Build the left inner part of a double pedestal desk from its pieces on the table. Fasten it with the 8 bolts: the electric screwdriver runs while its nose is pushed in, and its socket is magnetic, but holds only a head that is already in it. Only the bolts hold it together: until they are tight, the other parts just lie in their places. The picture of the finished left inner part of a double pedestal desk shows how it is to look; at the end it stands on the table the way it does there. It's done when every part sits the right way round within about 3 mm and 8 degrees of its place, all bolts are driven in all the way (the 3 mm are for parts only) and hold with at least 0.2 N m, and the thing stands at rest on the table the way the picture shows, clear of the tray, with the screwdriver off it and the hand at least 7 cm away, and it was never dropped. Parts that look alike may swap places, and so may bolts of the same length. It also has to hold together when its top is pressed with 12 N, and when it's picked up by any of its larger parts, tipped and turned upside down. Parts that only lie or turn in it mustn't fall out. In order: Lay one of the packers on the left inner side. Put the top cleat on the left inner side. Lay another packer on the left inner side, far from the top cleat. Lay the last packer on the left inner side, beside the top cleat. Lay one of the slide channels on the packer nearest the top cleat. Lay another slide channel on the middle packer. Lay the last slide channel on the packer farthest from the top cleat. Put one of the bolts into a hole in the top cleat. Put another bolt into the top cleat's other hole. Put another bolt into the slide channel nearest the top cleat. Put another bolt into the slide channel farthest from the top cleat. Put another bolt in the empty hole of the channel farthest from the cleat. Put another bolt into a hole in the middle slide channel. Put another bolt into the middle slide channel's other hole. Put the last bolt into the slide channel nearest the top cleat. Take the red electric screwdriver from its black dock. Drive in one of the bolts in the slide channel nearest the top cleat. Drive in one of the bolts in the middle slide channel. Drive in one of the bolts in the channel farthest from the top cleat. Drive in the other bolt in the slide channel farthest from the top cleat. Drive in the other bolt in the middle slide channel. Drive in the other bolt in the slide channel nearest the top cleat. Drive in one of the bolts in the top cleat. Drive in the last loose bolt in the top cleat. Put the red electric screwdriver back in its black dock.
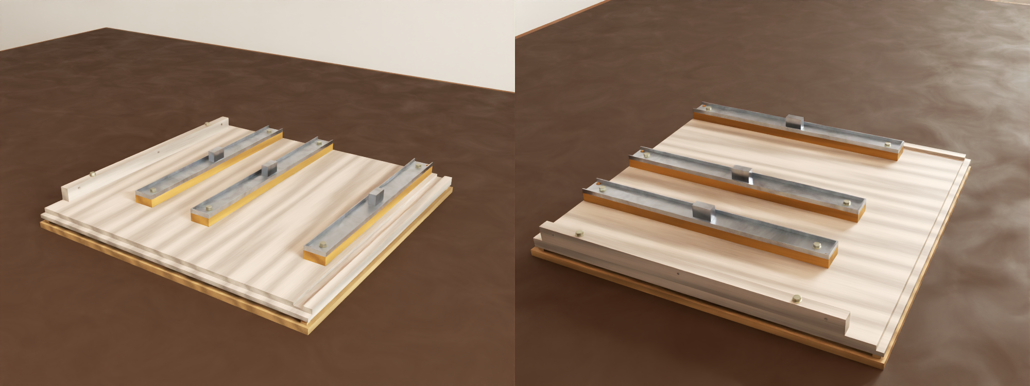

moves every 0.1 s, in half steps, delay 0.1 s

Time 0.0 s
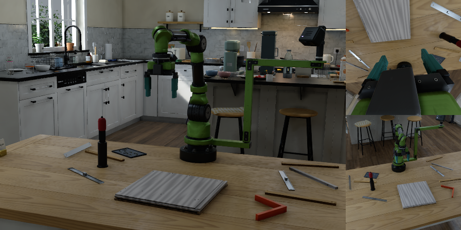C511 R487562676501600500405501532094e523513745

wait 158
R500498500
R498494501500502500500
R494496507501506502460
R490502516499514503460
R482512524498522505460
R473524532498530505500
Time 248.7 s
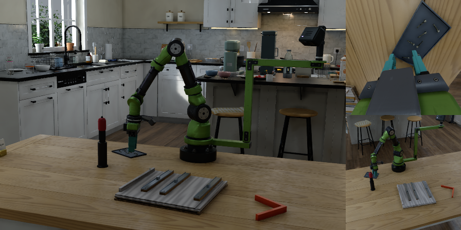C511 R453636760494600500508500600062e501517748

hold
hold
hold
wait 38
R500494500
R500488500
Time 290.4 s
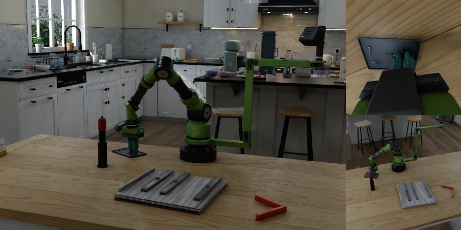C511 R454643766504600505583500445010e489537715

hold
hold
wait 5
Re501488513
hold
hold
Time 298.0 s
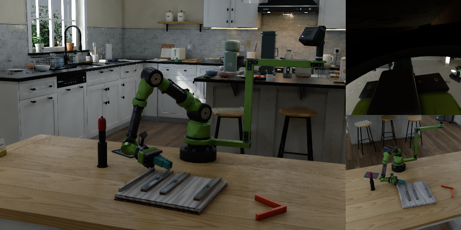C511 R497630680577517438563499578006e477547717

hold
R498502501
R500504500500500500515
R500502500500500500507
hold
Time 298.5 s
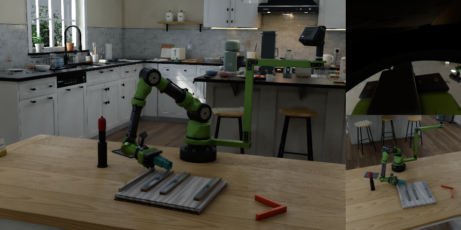C511 R497631680577517438563499578006e475547720

R500500500
hold
hold
hold
hold
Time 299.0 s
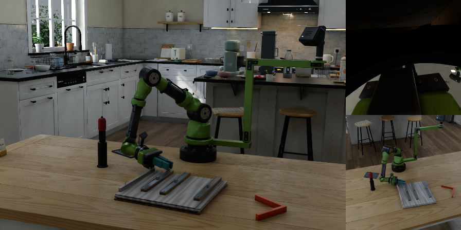C511 R497631680577517438563499578013e475547720

hold
hold
hold
Re494500511
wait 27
R500498500
R498494501
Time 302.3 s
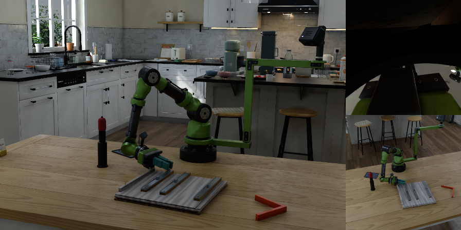C511 R497631680577517438563499578013e474547722

R495486504500502500500
R485480509500508500500
R469474514503514501517
R456474523504522500500
R444476531504530500500
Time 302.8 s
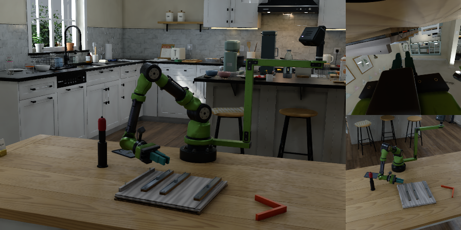C511 R492626683572518433569498573013e475543725

R433482540506536499500
R424490551508542498500
R422496556507544497500
R422500556509544496500
R429502560509546496500
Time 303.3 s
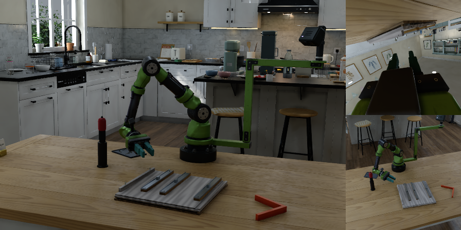C511 R471623697539523411592492538030e474537738

R436504567510546498500e498496519
R442506574510546498500e496502506
R444508579510544498500e493506503
R451508585510544498500e490508507
R456506586510546498500e491508504
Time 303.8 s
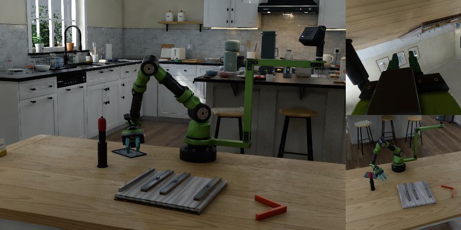C511 R456624716503530405599488499030e473537742

R462506588511546499500
R470506591513544500500e492508506
R476506595515544500500
R480506595515542500500e493506508
R487510596519540498500
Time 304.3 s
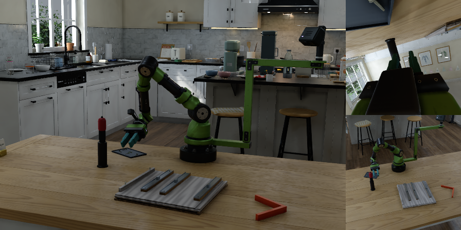C511 R447626744460542419588491453030e471539745

R495516593522536496500
R500522586522530494500
R502524574522522494500
R503524554519514493500
R503522534513508494500
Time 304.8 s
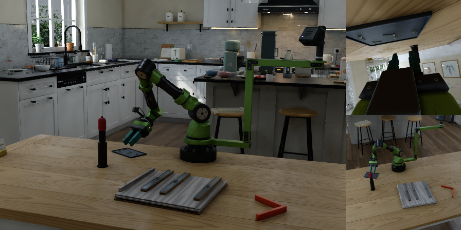C511 R447631766445559441573499432030e468543746

R501516517507504497500
R501512506
R500506500
hold
hold
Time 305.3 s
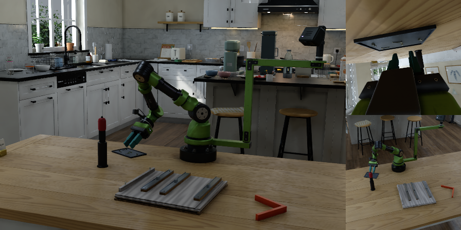C511 R447634768445561443572500430030e466545746

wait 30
R500504500500500500482
R499514498
R499522498502498499500
R499524498
R499522498
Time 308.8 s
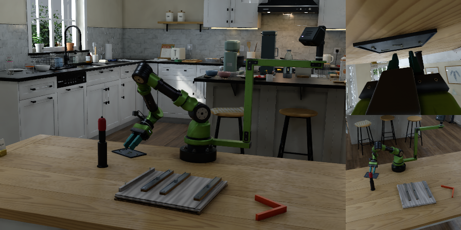C511 R447637768446562443572500431019e464548747

R499518498
R498512501
R500506500
R502504499
hold
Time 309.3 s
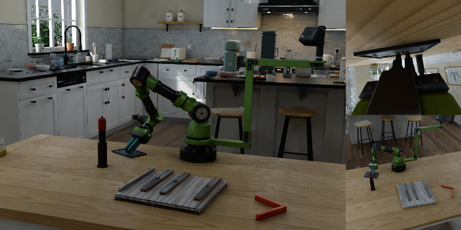C511 R446640768445562443572501431012e462550747

hold
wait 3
R501502497
R501500497499500498488
R500500500
hold
